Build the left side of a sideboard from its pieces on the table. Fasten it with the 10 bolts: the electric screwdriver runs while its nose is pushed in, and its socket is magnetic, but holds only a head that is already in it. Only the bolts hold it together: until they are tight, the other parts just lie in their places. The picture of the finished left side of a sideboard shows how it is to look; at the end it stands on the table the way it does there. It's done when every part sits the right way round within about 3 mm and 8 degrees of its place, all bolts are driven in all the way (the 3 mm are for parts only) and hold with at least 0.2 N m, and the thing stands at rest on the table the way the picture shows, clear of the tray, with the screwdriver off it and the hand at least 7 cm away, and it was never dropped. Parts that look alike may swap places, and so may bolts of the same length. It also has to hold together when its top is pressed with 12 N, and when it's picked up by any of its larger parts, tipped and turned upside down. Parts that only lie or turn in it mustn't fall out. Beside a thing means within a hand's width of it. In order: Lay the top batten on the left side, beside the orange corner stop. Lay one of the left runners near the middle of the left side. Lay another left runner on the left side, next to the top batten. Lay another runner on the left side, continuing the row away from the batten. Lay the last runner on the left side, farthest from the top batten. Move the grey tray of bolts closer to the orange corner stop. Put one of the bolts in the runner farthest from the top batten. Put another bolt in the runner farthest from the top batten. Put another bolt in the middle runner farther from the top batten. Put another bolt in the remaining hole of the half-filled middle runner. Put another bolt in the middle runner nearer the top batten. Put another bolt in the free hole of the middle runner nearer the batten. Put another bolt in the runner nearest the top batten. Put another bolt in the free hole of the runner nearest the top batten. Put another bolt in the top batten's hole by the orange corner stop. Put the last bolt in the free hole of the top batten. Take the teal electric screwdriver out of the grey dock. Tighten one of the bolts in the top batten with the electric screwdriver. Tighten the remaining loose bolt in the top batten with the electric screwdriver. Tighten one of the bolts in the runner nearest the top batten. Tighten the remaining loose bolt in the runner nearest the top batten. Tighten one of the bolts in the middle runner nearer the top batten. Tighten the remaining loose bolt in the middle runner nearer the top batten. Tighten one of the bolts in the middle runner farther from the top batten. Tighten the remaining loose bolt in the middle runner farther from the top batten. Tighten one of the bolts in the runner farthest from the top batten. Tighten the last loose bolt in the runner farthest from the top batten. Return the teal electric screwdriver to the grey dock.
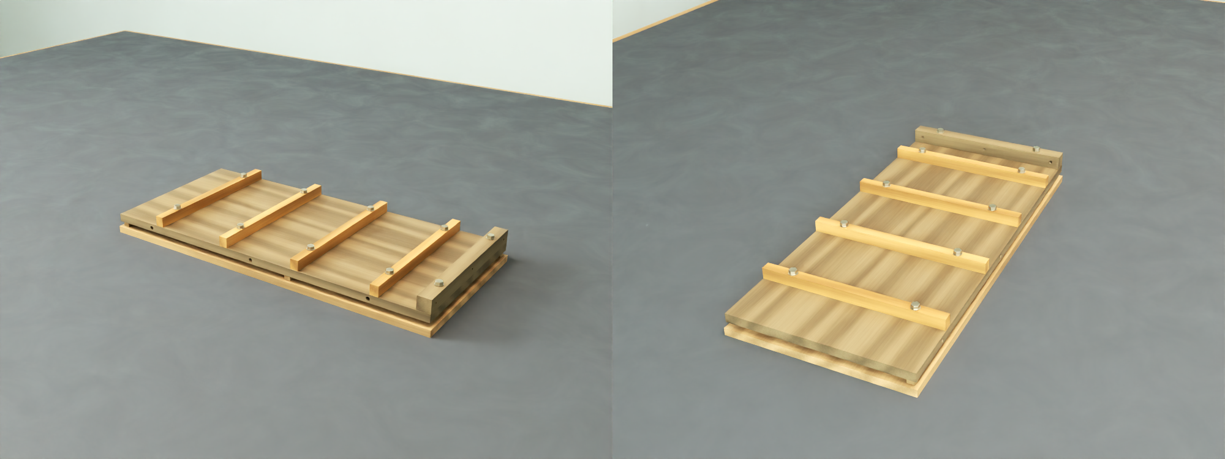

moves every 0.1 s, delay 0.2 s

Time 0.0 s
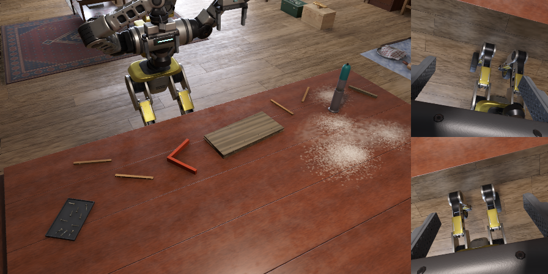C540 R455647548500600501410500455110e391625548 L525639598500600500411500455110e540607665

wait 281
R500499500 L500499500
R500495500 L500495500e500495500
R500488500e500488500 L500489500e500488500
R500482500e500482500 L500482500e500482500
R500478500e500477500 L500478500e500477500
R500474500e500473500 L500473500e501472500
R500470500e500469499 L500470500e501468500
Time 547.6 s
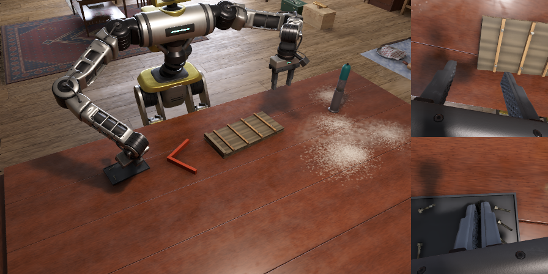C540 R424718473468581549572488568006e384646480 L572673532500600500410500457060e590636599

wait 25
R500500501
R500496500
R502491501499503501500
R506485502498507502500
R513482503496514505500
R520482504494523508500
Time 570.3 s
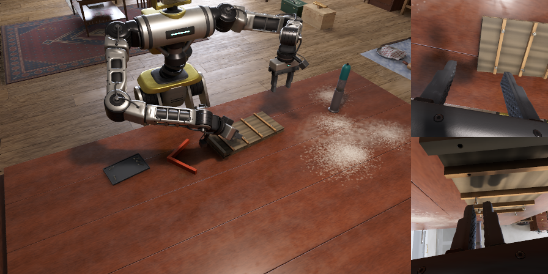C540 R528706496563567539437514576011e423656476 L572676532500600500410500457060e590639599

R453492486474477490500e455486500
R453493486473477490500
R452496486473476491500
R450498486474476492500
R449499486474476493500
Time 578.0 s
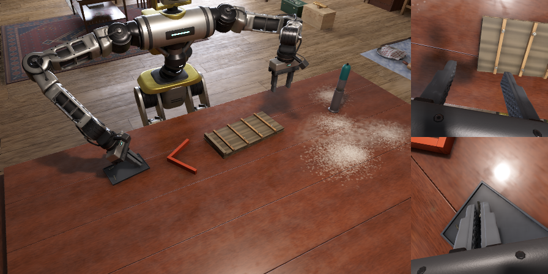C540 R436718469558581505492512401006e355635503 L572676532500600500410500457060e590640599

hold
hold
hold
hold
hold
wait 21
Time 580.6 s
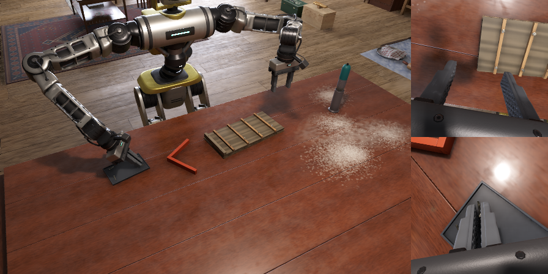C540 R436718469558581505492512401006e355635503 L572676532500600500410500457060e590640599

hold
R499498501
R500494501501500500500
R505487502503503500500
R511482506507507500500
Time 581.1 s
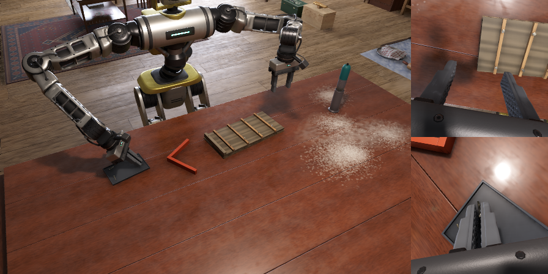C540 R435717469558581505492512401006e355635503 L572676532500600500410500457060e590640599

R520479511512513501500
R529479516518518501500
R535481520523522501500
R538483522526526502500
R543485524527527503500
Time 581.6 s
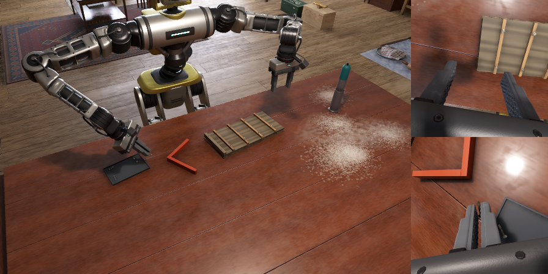C540 R446707475559580510471533410006e355634503 L572676532500600500410501457060e590640599

R546488526527527504500e522513477
R546491525528528505500
R544492524529528505500
R543494524529527506500
R543496523528527507500
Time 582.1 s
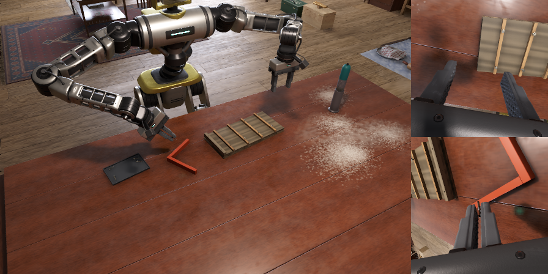C540 R471700489561576521431565468006e368643490 L572676532500600500410501457060e590639599

R543498522528527508500e537516480
R542499522529526509500
R542501523529525509500
R543502524529525510500
R542505524528525511500
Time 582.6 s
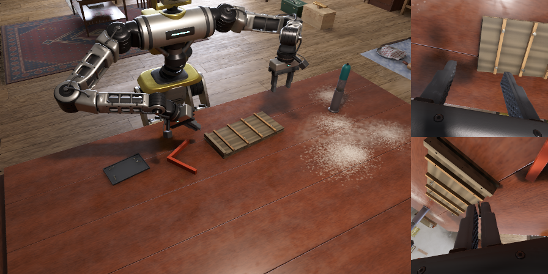C540 R492699500562572531422554531006e385651481 L572676532500600500410501457060e590639599

R540507524527524511500e541519498
R536510521524521510500
R530513517521517508500
R521514512515512506500
R512513506508507504500
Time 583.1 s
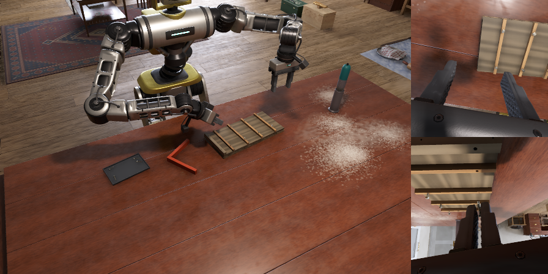C540 R514703513563567539439512578006e407661479 L572676532500600500410501457060e590639599

R505510502503504502500
R501507501
hold
hold
hold
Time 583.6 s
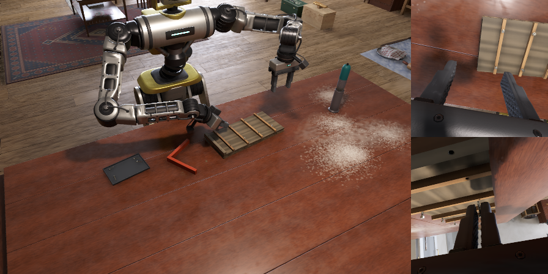C540 R519708516563566540447500585006e413667481 L572676532500600500410500457060e590639599

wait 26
R501501500501500500500
R505502503
R511503507502500501500e512508505
R512503509502500502500
hold
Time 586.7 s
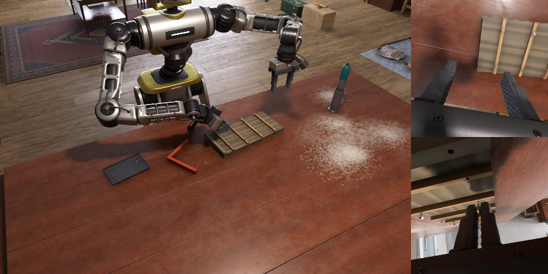C540 R520709516563566541446499584006e414668482 L572676532500600500410501457060e590639599

R501501501
R500500500
hold
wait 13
R500500500501499500500e500504503
R500501500501498500500
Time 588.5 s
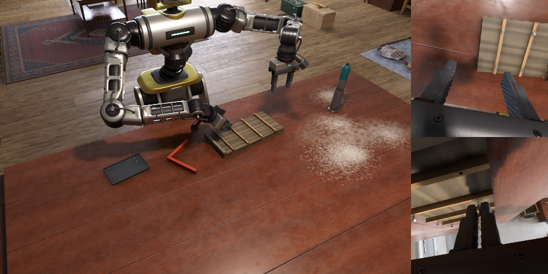C540 R523709518562566542446497584006e417670483 L572676532500600500410500457060e590639599

R500501500500498500500
R500500500
hold
hold
hold
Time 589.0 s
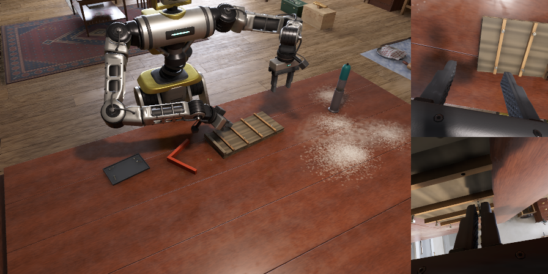C540 R523710518561566544445496583006e418670484 L572676532500600500410500457060e590639599

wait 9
R500501500e500504502 L500501500
R500504500 L500504500
R500506500 L500506500e500506500
R500507500 L500506500
R500500500 L500499500
hold
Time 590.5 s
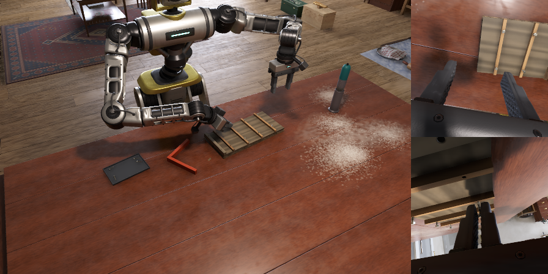C540 R522711518562565544445496583006e417672484 L572678532500600500410501457060e590640599

hold
hold
hold
hold
hold
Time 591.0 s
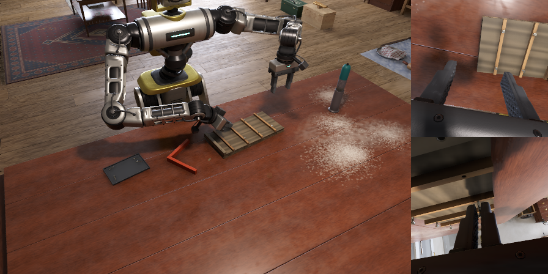C540 R523710518561566544445496583006e418672484 L572677532500600500410500457060e590641599

hold
hold
Le500496501
R500498500 L500498500
R500497500 L500497500
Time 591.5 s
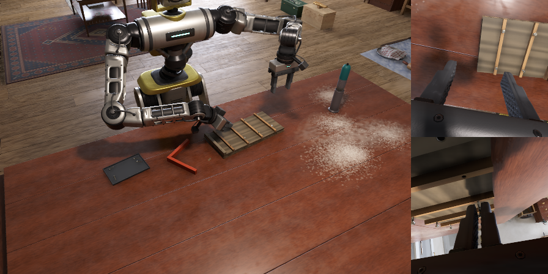C540 R523710518561566544445496583006e418672484 L572677532500600500410500457060e590640599

hold
hold
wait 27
R500500500500501500500
R499500500500502500500e497504505
R499501501500502500500
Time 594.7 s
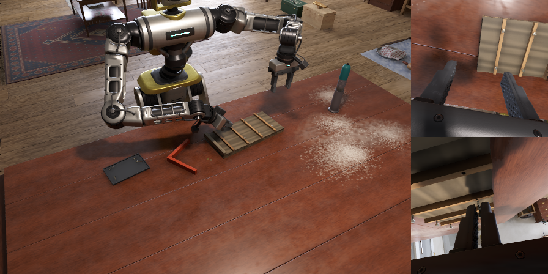C540 R523710518561566544445496583006e418672484 L572677532500600500410500457060e590640599

hold
R500500500
hold
hold
hold
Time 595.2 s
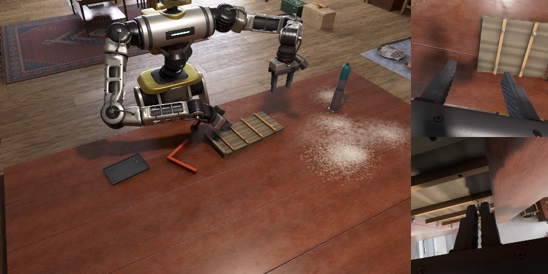C540 R522710518562566542446496584006e417673485 L572677532500600500410500457060e590639599

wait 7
R500501500
R500503500 L500502500
R500505500 L500505500e500506500
R500506500 L500507500
R500500500500500500500 L500500500
hold
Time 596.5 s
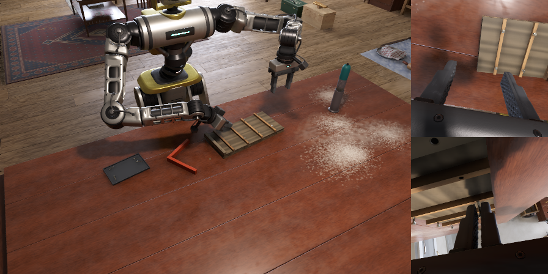C540 R522710518563565543446497584006e417674485 L572678532500600500410501457060e590641600

hold
hold
hold
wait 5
R500498500 L500498500e500495501
R500497500 L500497500
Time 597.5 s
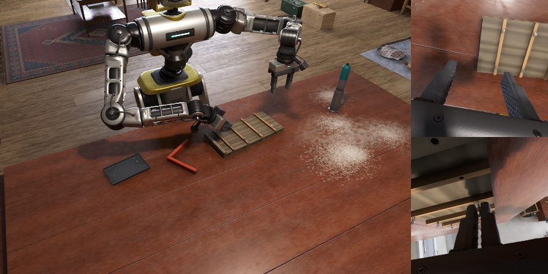C540 R522710518563565542446496584006e417674485 L572678532500600500410500457060e590641599

hold
hold
hold
hold
hold
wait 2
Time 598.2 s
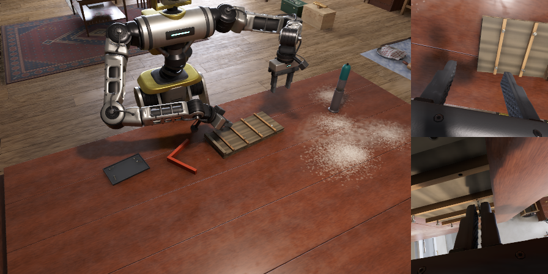C540 R522710518563565542446496584006e417673485 L572677532500600500410500457060e590640600

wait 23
R500500499500500501500e501503504
hold
hold
R500501500
hold
hold
hold
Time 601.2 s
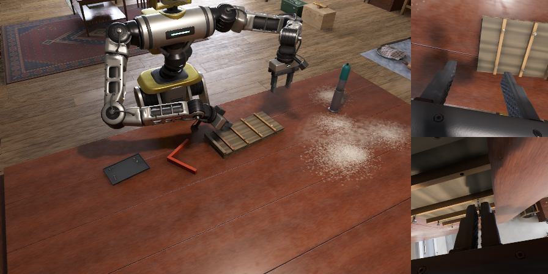C540 R522710518562566543446496584006e417674486 L572677532500600500410500457060e590639600

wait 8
R500502500 L500501500
R500504500 L500504500e500505500
R500506500 L500506500
R500506500e500508500 L500506500e500507500
R500504500 L500504500
hold
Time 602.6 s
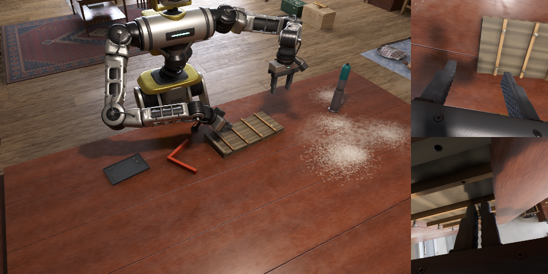C540 R522712518562566542446496584006e417676487 L572679532500600500410500457060e590641600

hold
hold
hold
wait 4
R500500500500500500515
R500500500500500500505
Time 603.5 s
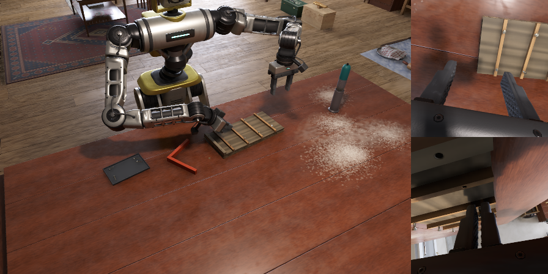C540 R522712518562566543446496584006e417677487 L572679532500600500410500457060e590642600

hold
hold
hold
hold
hold
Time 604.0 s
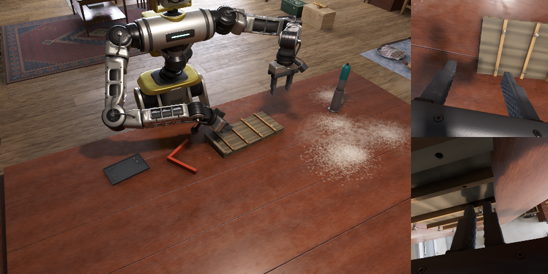C540 R522712518562566543446496584011e417677487 L572679532500600500410500457060e590642600

hold
hold
hold
hold
hold
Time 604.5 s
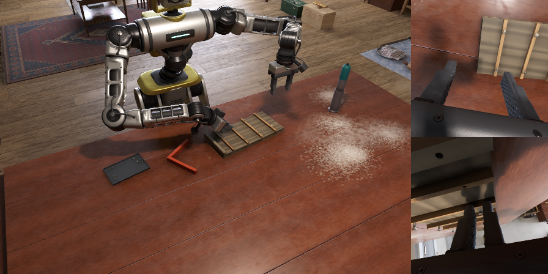C540 R522712518562566543446496584011e417677487 L572679532500600500410500457060e590642600

hold
hold
hold
hold
hold
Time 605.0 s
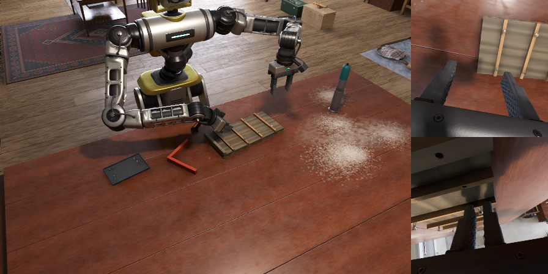C540 R522712518562566543446496584011e417677487 L572679532500600500410500457060e590642600

hold
hold
hold
hold
hold
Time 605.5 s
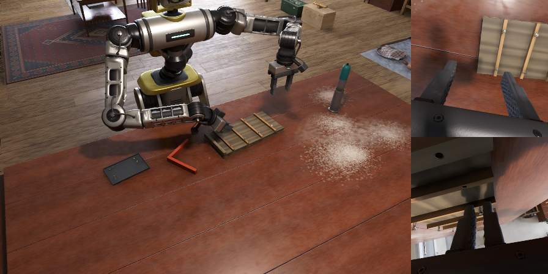C540 R522712518562566543446496584011e417677487 L572679532500600500410500457060e590642600

hold
hold
hold
hold
hold
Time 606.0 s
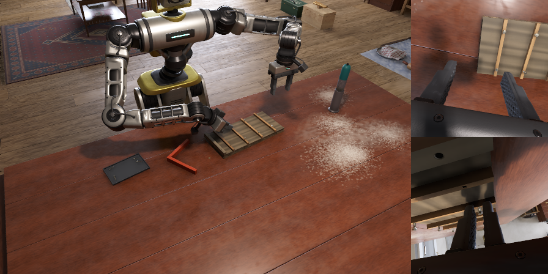C540 R522712518562566543446496584011e417677487 L572679532500600500410500457060e590642600

hold
hold
hold
hold
hold
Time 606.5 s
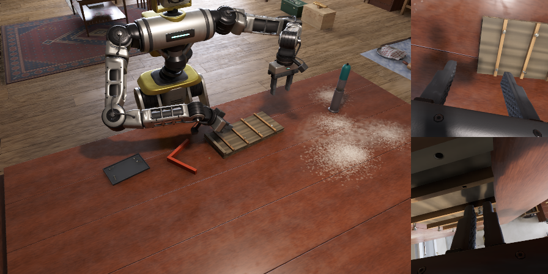C540 R522712518562566543446496584011e417677487 L572679532500600500410500457060e590642600

hold
R499497499
R498493498499499500500
R492488495496497498500
R484484492492493496500
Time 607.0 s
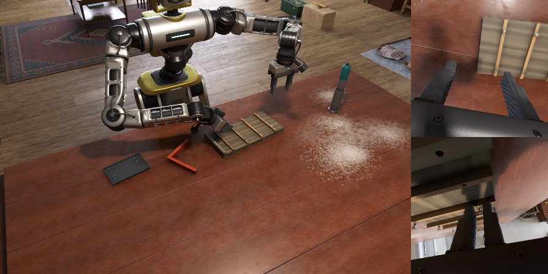C540 R522711518562566542446496584011e416676486 L572679532500600500410500457060e590642600

R474483487485487493500
R467483483480483490500
R462486479477479489500
R459489477474477488504
R457492478473476488500
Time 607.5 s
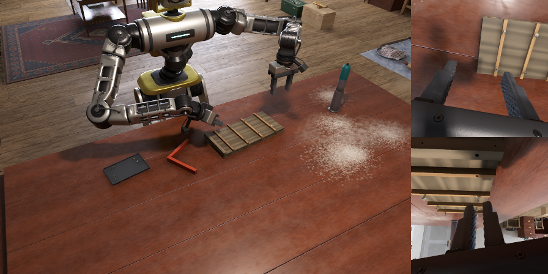C540 R507702510562569538429528564011e402668482 L572679532500600500410500457060e590642600

R456495479473475489500
R456496479473475490500
R457497479473475491500
R458499479473474492500
R459500479474473492500
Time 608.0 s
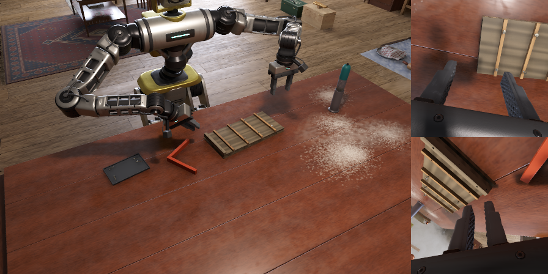C540 R486699499561573530422561511015e382658484 L572679532500600500410500457060e590642600

R459502479474473492500
R458504478473473493500
R457506477473473494500
R456507477474473494500
R456510478474472495500
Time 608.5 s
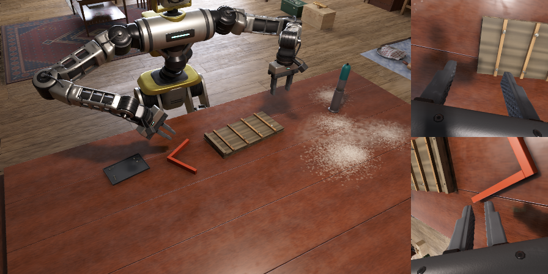C540 R461701486560578520446558439015e361644497 L572679532500600500410500457060e590642600

R457513478474472496500
R460515480475474496500
R465516482478477497500
R473516487483482498500
R482515492489487499500
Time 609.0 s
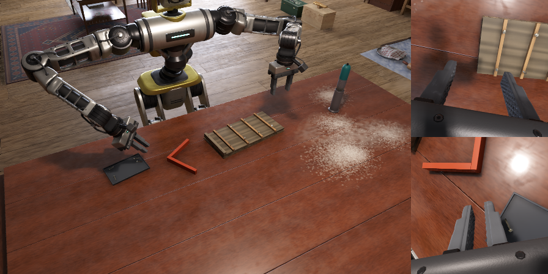C540 R439707475558580512488523403015e353634506 L572679532500600500410500457060e590642600

R490512496494493500500
R496508499
hold
hold
hold
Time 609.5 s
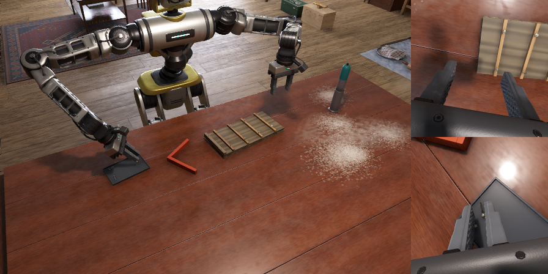C540 R433713473558581510500512401015e352634507 L572679532500600500410500457060e590642600

hold
hold
hold
hold
hold
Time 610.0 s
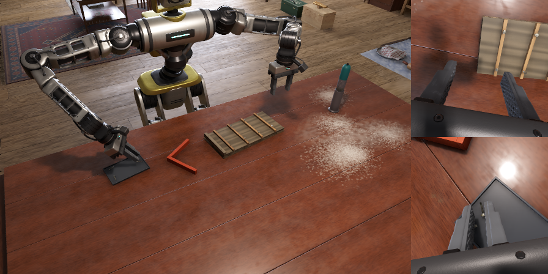C540 R433713473557581510500512401015e352634507 L572679532500600500410500457060e590642600

hold
hold
hold
hold
hold
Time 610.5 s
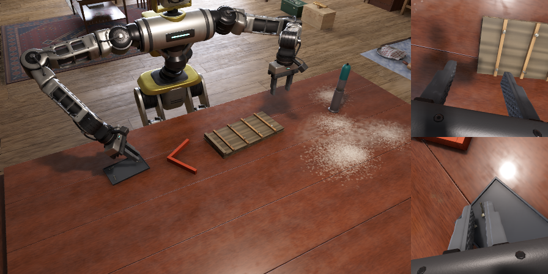C540 R433713473557581510500512401015e352634507 L572679532500600500410500457060e590642600

hold
hold
hold
hold
hold
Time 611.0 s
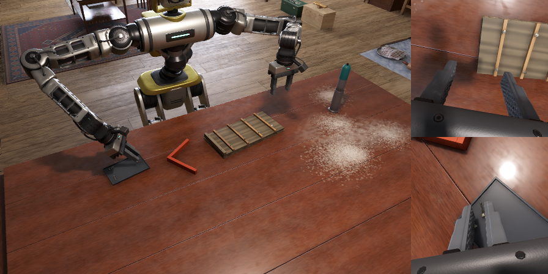C540 R433713473557581510500512401015e352634507 L572679532500600500410500457060e590642600

hold
hold
hold
hold
hold
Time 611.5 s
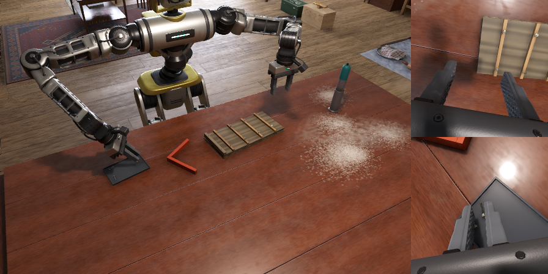C540 R433713473557581510500512401015e352634507 L572679532500600500410500457060e590642600

hold
hold
hold
hold
hold
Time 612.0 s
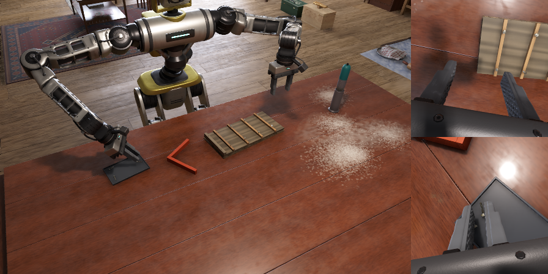C540 R433713473557581510500512401015e352634507 L572679532500600500410500457060e590642600

R500502500
R500507500
R499514501
R499515501
R499509501
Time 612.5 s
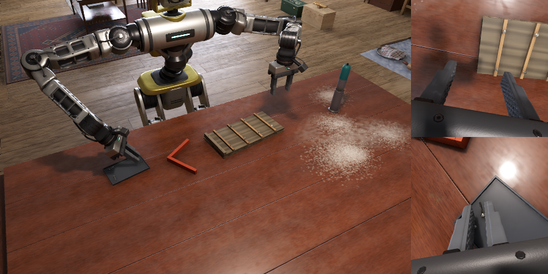C540 R433715473558581510500512401015e352634507 L572679532500600500410500457060e590642600

hold
hold
hold
hold
R500502500
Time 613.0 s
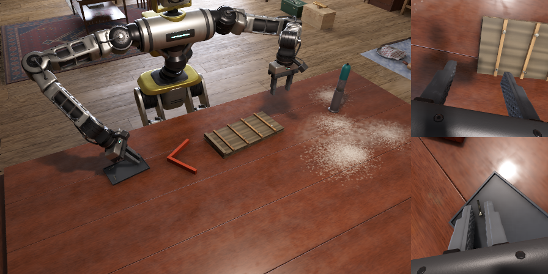C540 R433718473558581510500512401015e353636506 L572679532500600500410500457060e590642600

hold
hold
hold
hold
hold
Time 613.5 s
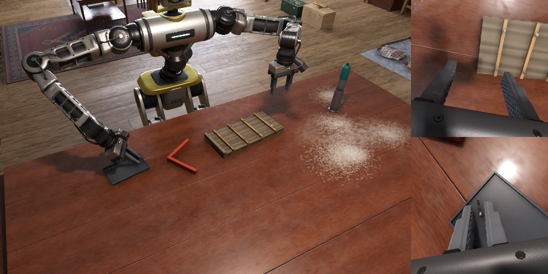C540 R433718473558581510500512401015e353636506 L572679532500600500410500457060e590642600

hold
hold
hold
hold
hold
